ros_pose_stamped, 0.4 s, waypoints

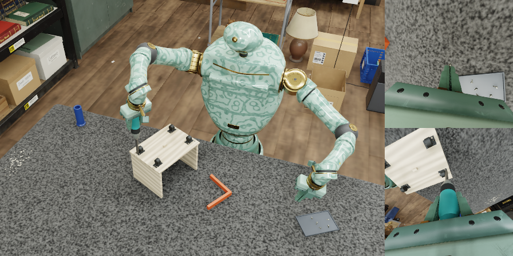R 592 -311 1089, -12 -22 -97, 86 -51 1, 37. L 513 368 831, -6 -30 -95, -10 95 -29, 2. Base. Camera 1602 268 2087, -71 -24 -66, -33 94 2
right_pose: {position: {x: 0.5917, y: -0.3109, z: 1.0889}, orientation: {x: 0.861, y: 0.492, z: -0.109, w: 0.066}}
right_gripper: {position: 0.0367}
left_pose: {position: {x: 0.5133, y: 0.3684, z: 0.8306}, orientation: {x: 0.043, y: -0.987, z: 0.150, w: 0.037}}
left_gripper: {position: 0.0019}
base: {forward: 0.0000, left: 0.0000, turn_left: 0.000}

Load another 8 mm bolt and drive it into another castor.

right_pose: {position: {x: 0.5924, y: -0.3112, z: 1.0837}, orientation: {x: 0.861, y: 0.492, z: -0.110, w: 0.065}}
right_gripper: {position: 0.0000}
left_pose: {position: {x: 0.5083, y: 0.2687, z: 0.8582}, orientation: {x: 0.216, y: -0.929, z: 0.274, w: 0.123}}
left_gripper: {position: 0.0001}
base: {forward: 0.0002, left: 0.0002, turn_left: 0.000}
